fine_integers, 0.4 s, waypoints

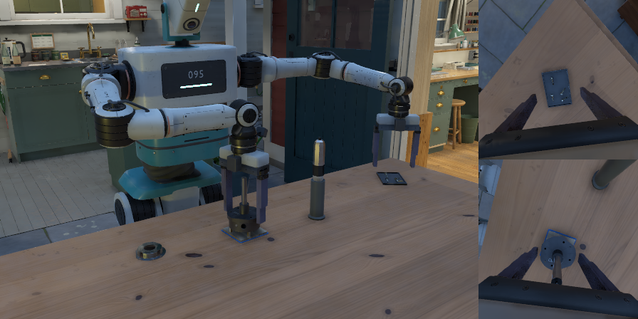R 403 -7 60, 0 0 -100, 97 24 0, 104. L 353 630 60, 0 0 -100, 62 78 0, 112. Base. Camera 1305 -593 540, -81 51 -30, 54 84 -1
40257,-747,5993,-19325,-24739,56,10406,35308,63016,5998,-10337,-29649,23,11176,0,0,0

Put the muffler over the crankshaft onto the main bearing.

40986,-5292,9615,-19445,-24648,22,10406,35308,63019,5969,-10336,-29633,21,11176,-11,-3,-2
